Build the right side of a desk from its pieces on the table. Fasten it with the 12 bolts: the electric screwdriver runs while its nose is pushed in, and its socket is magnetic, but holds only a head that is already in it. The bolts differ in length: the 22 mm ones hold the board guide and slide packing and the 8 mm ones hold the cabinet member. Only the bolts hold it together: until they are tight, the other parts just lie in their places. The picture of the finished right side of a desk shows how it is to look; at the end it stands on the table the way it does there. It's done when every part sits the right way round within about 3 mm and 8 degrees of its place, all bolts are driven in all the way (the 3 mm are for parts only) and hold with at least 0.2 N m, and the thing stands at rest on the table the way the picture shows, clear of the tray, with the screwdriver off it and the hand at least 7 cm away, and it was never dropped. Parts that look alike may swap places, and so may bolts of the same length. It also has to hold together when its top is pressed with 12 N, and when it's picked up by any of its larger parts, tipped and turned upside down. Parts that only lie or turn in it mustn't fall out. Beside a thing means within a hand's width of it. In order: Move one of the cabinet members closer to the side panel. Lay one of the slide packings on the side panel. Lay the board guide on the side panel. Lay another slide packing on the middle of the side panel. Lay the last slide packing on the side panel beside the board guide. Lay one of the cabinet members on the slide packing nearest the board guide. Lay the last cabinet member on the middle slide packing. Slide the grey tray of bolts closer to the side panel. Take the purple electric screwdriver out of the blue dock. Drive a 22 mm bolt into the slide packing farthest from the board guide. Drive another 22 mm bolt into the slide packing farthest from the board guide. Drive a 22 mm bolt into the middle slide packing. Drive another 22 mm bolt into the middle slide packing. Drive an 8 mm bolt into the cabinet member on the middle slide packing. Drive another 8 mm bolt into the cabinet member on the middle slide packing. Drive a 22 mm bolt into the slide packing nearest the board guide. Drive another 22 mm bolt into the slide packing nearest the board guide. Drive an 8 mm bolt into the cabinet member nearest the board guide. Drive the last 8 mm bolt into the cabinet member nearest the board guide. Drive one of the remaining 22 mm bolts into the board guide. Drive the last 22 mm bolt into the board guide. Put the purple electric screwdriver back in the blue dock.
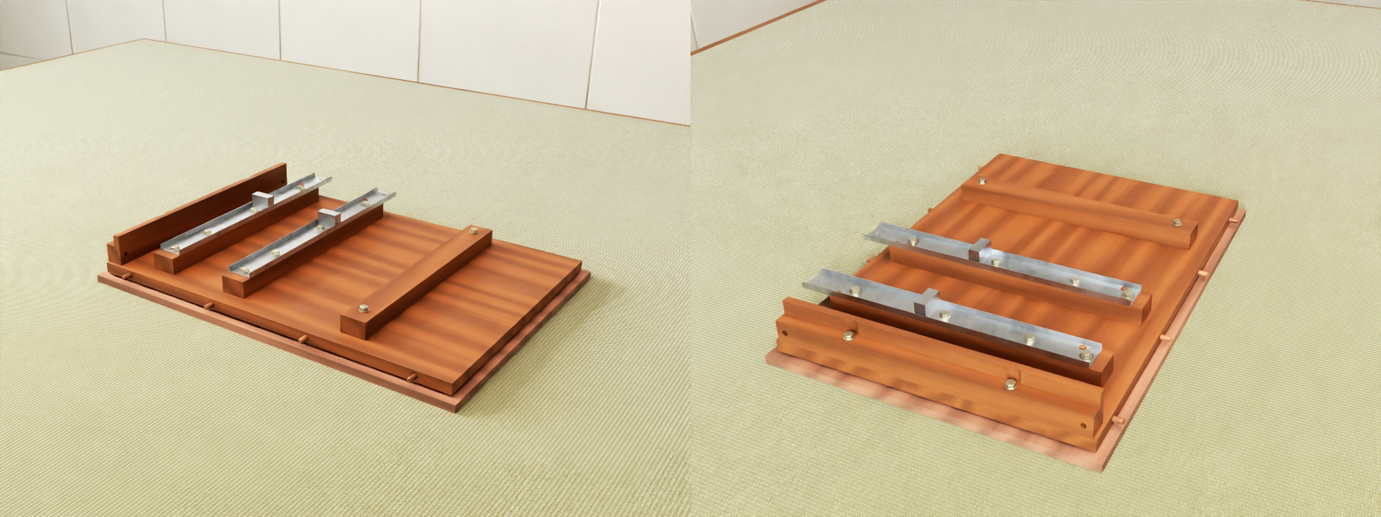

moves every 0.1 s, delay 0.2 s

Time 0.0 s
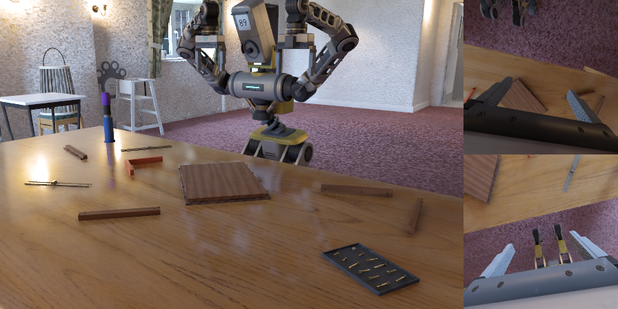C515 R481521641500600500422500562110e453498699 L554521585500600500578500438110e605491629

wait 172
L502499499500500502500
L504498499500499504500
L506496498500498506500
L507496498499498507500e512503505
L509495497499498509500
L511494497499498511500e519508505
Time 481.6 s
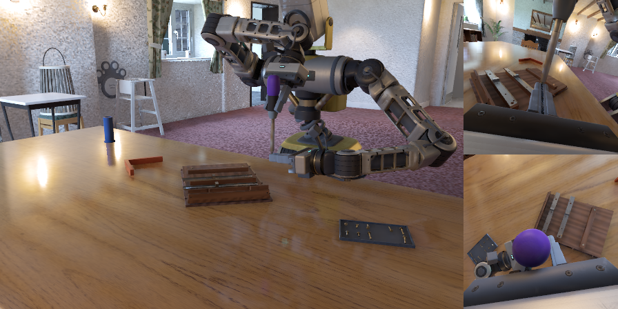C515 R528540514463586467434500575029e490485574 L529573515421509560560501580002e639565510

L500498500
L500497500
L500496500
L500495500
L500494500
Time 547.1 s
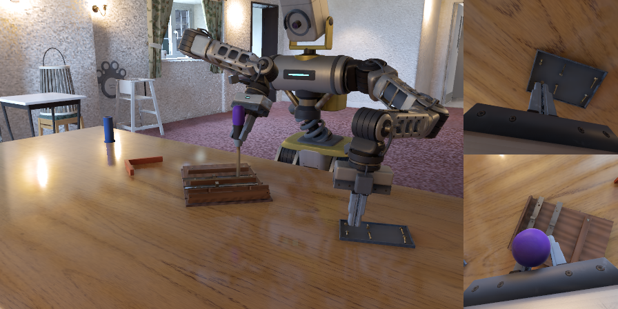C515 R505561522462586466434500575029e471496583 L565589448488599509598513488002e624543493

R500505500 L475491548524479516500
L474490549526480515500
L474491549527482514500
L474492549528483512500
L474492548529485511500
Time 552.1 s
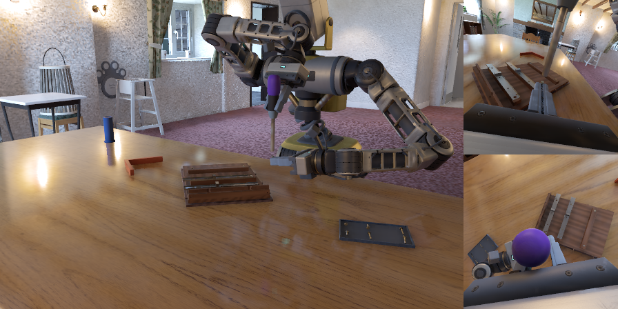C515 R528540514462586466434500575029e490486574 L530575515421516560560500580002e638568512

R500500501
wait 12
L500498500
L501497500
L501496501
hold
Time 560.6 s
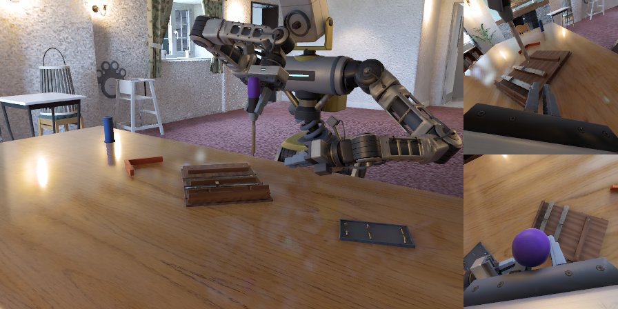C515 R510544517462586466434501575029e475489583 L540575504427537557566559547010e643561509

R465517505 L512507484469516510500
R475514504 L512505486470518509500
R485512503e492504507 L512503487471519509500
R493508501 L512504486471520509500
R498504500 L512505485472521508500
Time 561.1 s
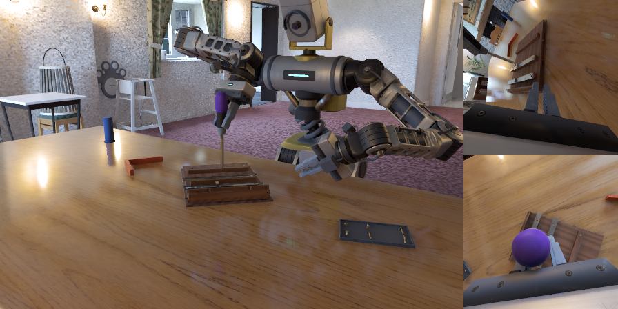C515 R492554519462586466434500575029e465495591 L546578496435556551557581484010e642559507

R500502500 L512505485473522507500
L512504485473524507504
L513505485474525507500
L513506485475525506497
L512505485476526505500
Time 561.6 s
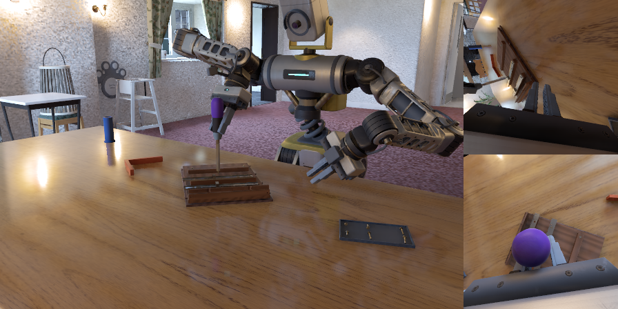C515 R491556519462586466434500575029e465495591 L553580488445572543525563427014e641556505

L512504484477527504500
L512504484478528503500
L513503484478529503500
L513503484479530503500
L513505483481531501500
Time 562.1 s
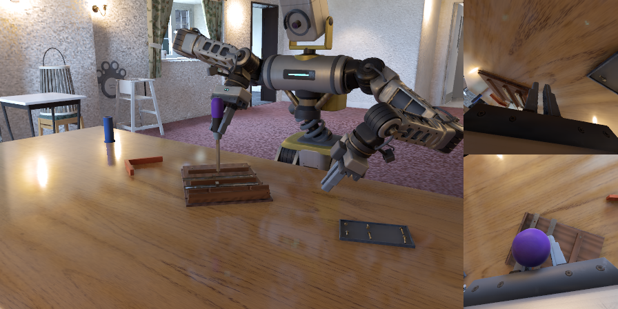C515 R491556519462586466434500575029e465495591 L560583479458585533477525406011e639553502

L513505483482531500500
L512504485482532500500
L513504485483533499500
L512503484485533498500
L513502484486533498500
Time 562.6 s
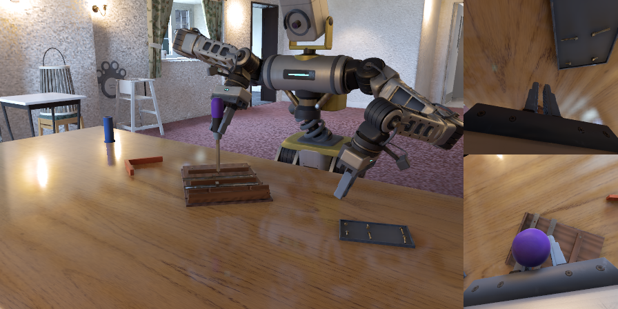C515 R491556519462586466434500575029e465495591 L567585470474594521426494433011e638550500

L513502485487533497500
L513504485488534495500
L512505484489534495500
L511505485491531495500
L511504487493527495500
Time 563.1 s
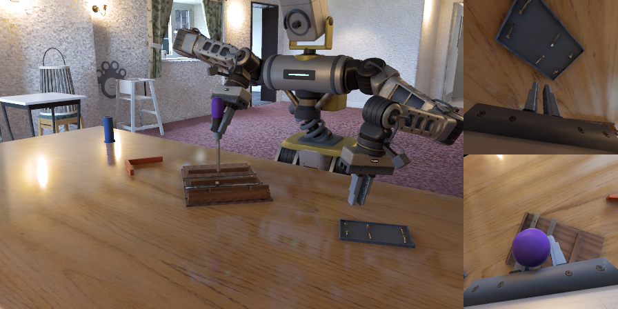C515 R491556519462586466434500575029e465495591 L574587462490599509401491492011e637547498

L508505490494521496500
L505506493496515497500
L503505497498508498500
L501503500
L501502501
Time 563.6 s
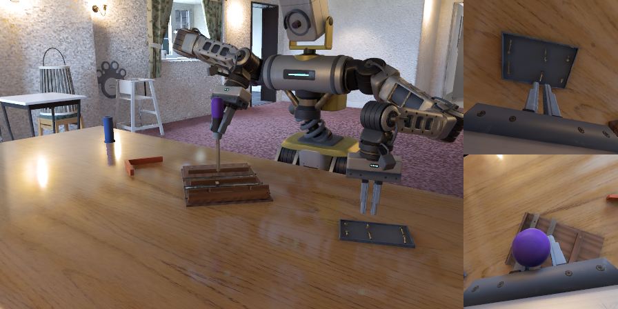C515 R491556519462586466434500575029e465495591 L579590456500600500406500533011e637546498

hold
L500500500
hold
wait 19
R500501501 L499501498500499500500
R500503502 L499503497500498500500
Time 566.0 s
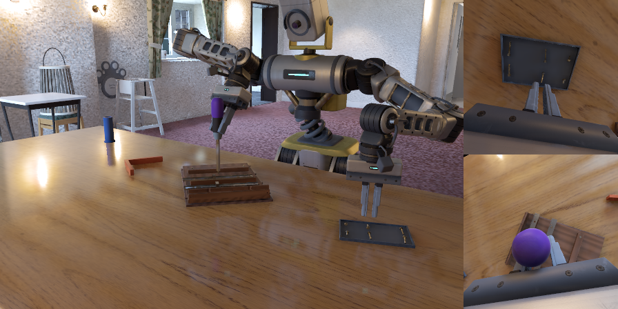C515 R491556519462586466434500575029e465495591 L579591456500600500406500533011e637546498

R501504502 L499504496500497500500
R501504501 L499505495500497500500
R501503501 L498505496500498500500
R501503501 L498505497
R500502501 L500505499500499500500
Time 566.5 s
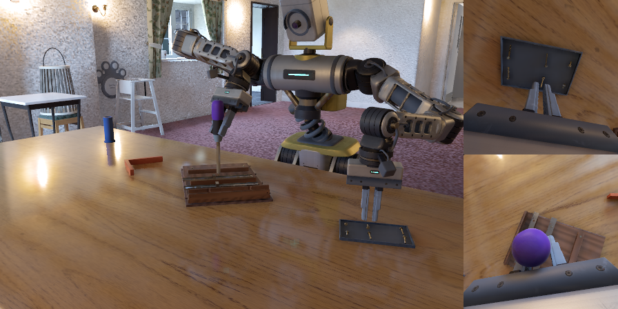C515 R491558520462586466434500575029e464496591 L578593454500600500404500529011e635547498

R500501500 L500504500
R499501499 L500504500
R499501499 L499504500
R500501499 L499503501
R500501499 L499502501
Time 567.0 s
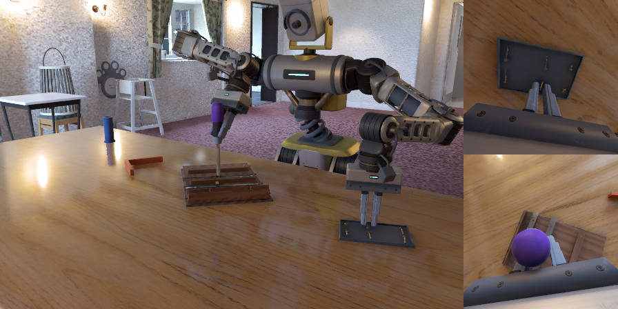C515 R490559520462586466434500575029e464497591 L578595454500600500404500528011e634548498

R500501499 L500503500
L500503500
R501501500 L500502500
R501502501 L500502500
R501503501
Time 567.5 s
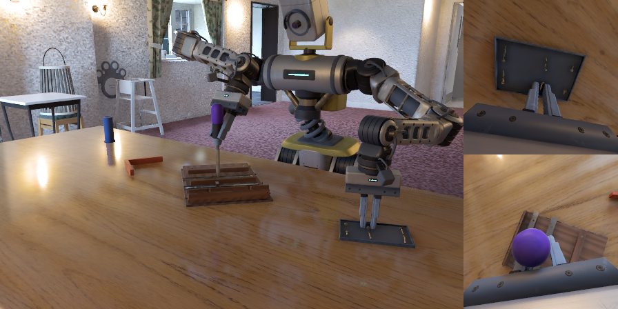C515 R490560519462586466434500575029e464498590 L578597454500600500404500528011e634548498

R501502501
hold
R500503500
hold
hold
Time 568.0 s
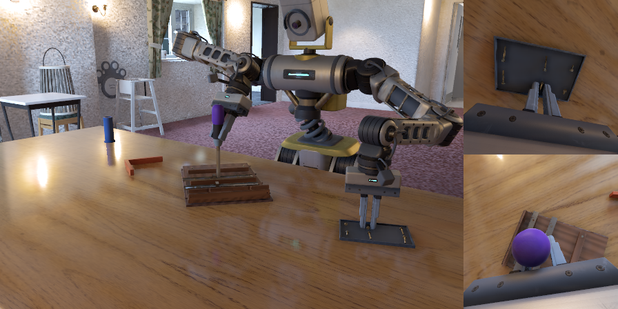C515 R491561519461585465434500575029e464498590 L578597454500600500404500528011e634548498

hold
hold
hold
hold
hold
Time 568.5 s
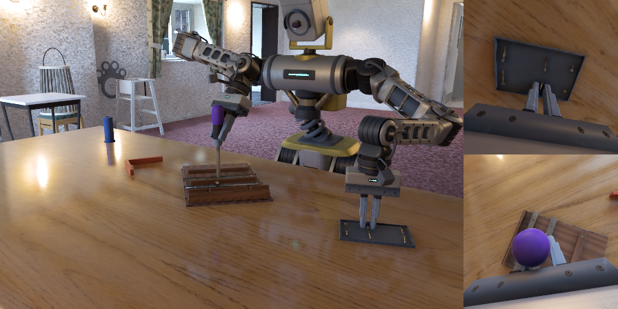C515 R491561519461586465434500575029e464498590 L578597454500600500404500528011e634548498

hold
hold
hold
L500501500500500500489
hold
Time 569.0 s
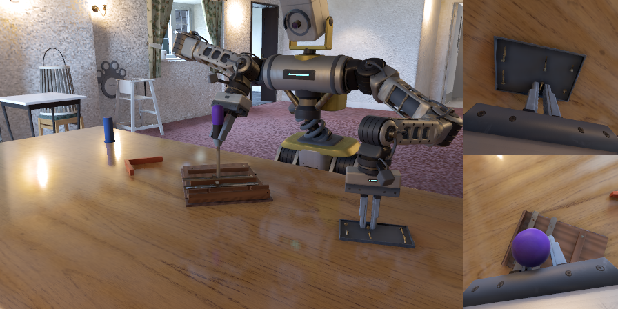C515 R491561519461586465434500575029e464498590 L578597454500600500404500528011e634548498

R500504501
hold
R500504501
R500504500
hold
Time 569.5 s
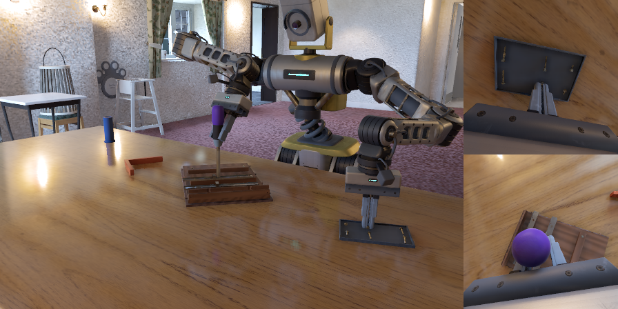C515 R491561520461585465434501575029e464498590 L578597454500600500404500528002e634548498

R500504500 L500499500
L500497501
L500492502500498501500
R501504501 L499487502501496501500
L496486504503491502500
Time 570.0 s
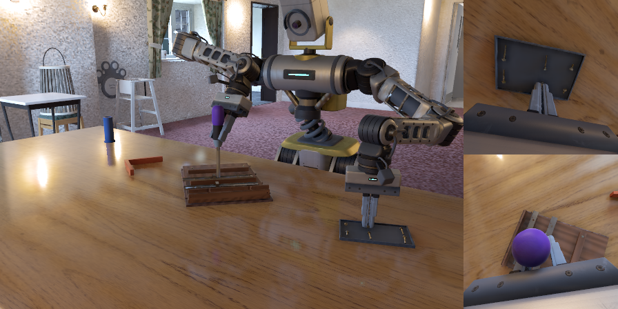C515 R491561519461585465434500575029e464498590 L578595454499600500404499527002e635548498

R500505500 L492487507504484503500
L489490511506477505500
L486492514509472506500
R500504501 L484494516511469506500
L484495517511467505500
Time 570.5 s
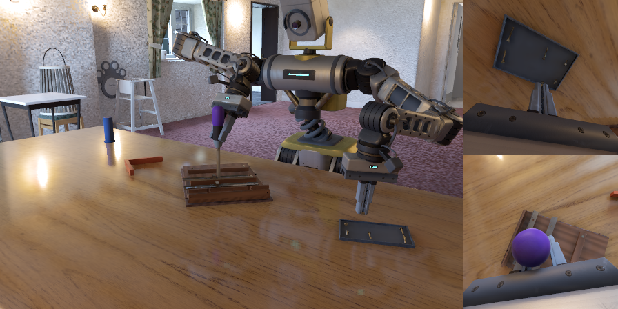C515 R491561519461585465434500575029e464498590 L573589459490599508401491493002e634548498

L484496517512467504500
R500505501 L485496515514468503500
L485496514516468502500e500504501
L484496514516468502500
R500504500 L485495514517469501500
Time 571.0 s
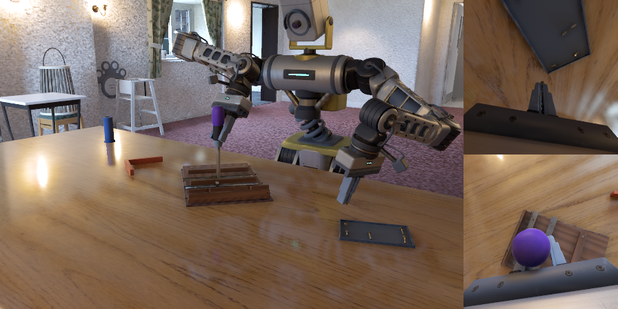C515 R491562520461585465434501575029e464499590 L564586468474594521425494434002e634551499

L486496515518470500500
L487496515519470499500
R500504501 L488496515520471498500
L488496515521472498500
R500505501 L487496515522472497500
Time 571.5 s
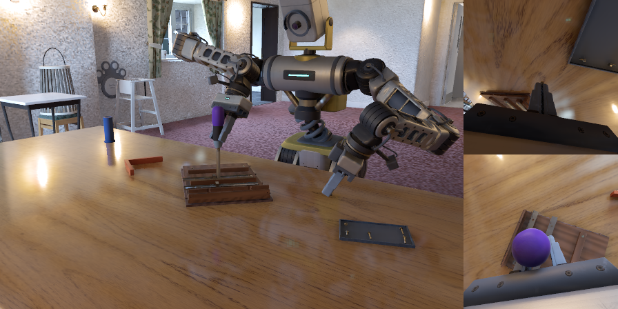C515 R491562519461585465434500575029e464499590 L557584476459585533472523407002e634555501

L487496514523473496500
L487496514524474496500
L488497514525475495500
L489497514526477494500
L488497514526478494500
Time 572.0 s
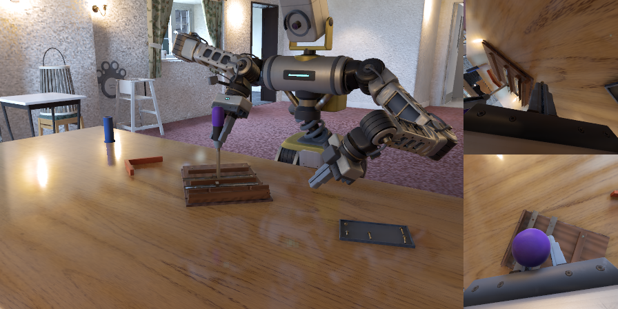C515 R491562520461585465434501575029e464499590 L550581484445571543520562424002e635559504

R500505501 L487498515527478493500
L488498516528479492500
L489498517529481492500
R500505500 L489499517529482492500
L488499517529483491500
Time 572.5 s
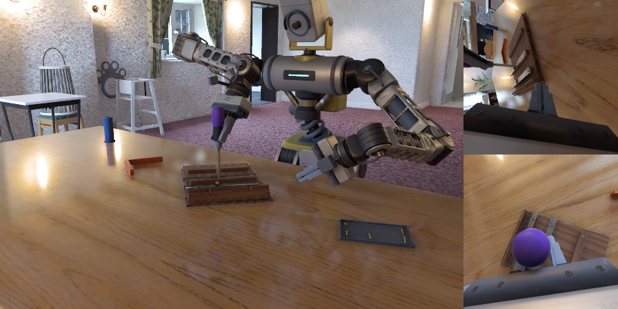C515 R491562520461585465434501575029e464499590 L544580493434554552551583478002e636564507

L487499517530485490500
L488499517531486490500
L489498517531487490500
L489496518532488490500
L489496519532490489500e502505506
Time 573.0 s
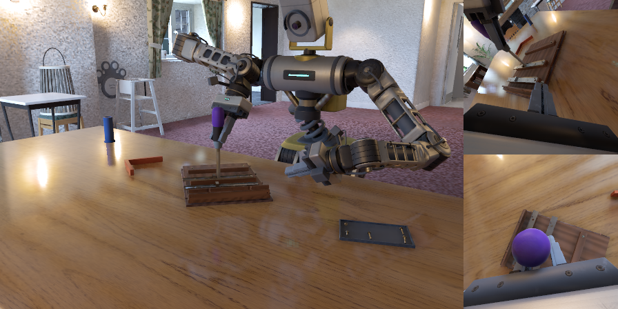C515 R491562519461585465434500575029e464499590 L537579502426535558563567540002e636569511

L488497520532492489500
L489498519531493489500
L489497518529494490500
L491496514524495492500
L494496510517497495500
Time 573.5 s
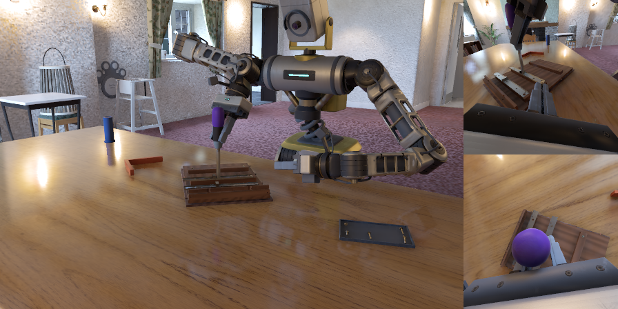C515 R491562519461585465434500575029e464499590 L531577512422515561562518576002e636572515

L497497506510498497500
L498498503504499498500
hold
hold
hold
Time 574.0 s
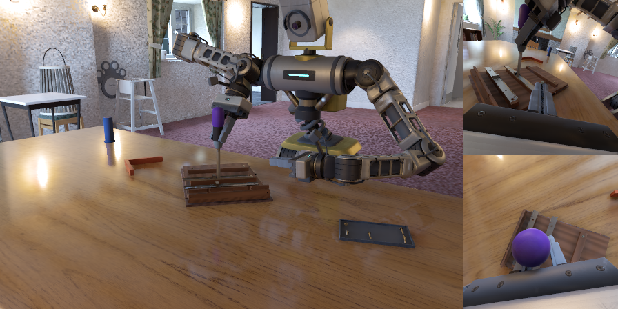C515 R491562519461585465434500575029e464499590 L529576516420509560560500580002e636574517

hold
hold
hold
hold
hold
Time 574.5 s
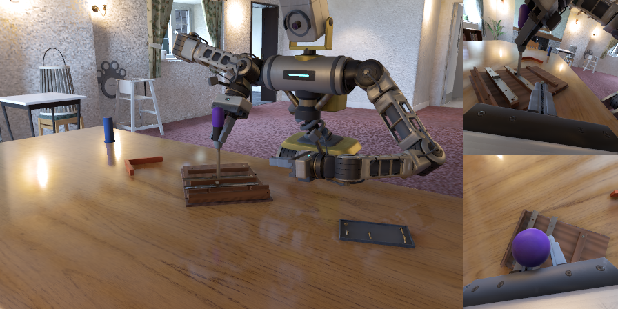C515 R491562519461585465434500575029e464499590 L529576516420509560560500580002e636574517

hold
hold
hold
hold
hold
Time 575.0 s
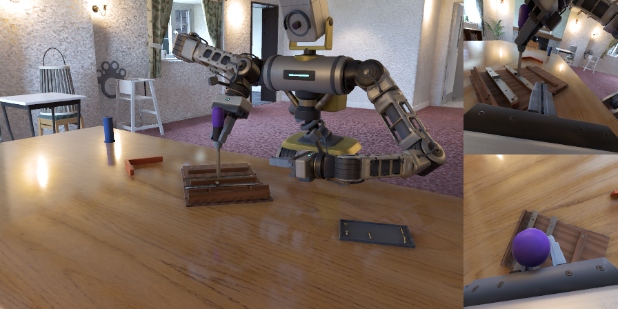C515 R491562519461585465434500575029e464499590 L529576516420509560560500580002e636574517

hold
hold
hold
hold
hold
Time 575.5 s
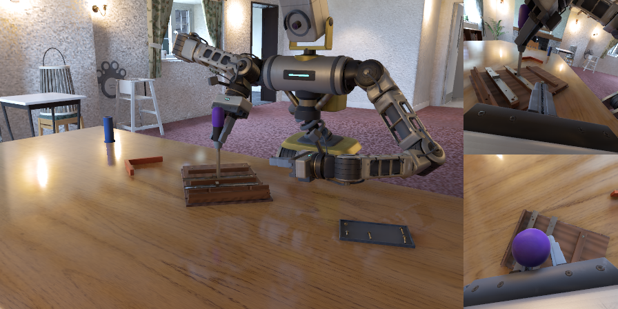C515 R491562519461585465434500575029e464499590 L529576516420509560560500580002e636574517

hold
hold
hold
hold
hold
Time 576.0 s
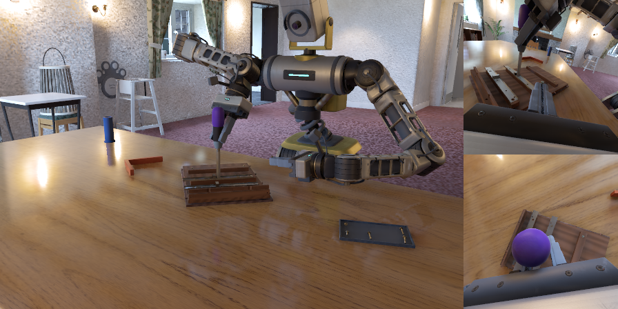C515 R491562519461585465434500575029e464499590 L529576516420509560560500580002e636574517

hold
hold
hold
hold
hold
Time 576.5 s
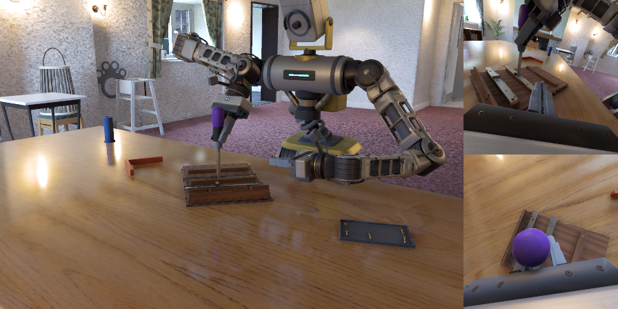C515 R491562519461585465434500575029e464499590 L529576516420509560560500580002e636574517

hold
hold
hold
hold
hold
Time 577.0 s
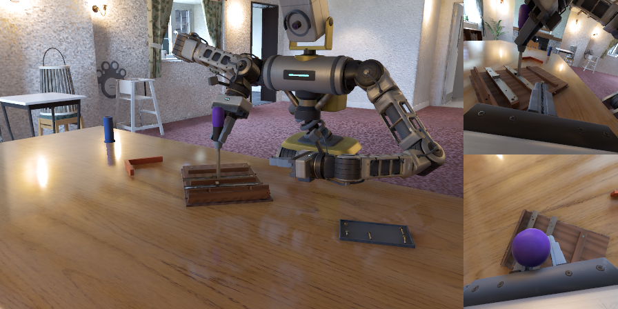C515 R491562519461585465434500575029e464499590 L529576516420509560560500580002e636574517

hold
hold
hold
hold
R500501500
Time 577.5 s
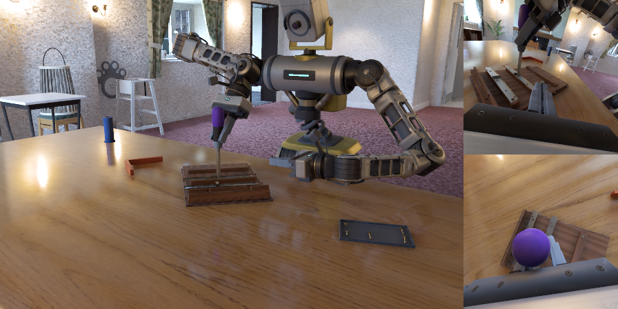C515 R491562519461585465434500575029e464499590 L529576516420509560560500580002e636574517

R499487499e502491503
R499473498
R503472499
R508482501
R516486499
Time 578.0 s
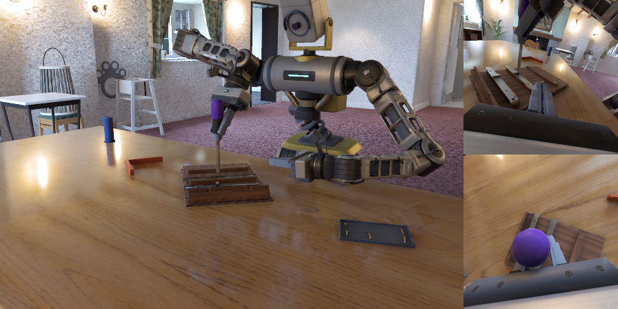C515 R491554519462586466434500575029e465495591 L529576516421509560560500580002e636574516

R526483497
R536479496
R543479495e528484479
R547481494
R546482493
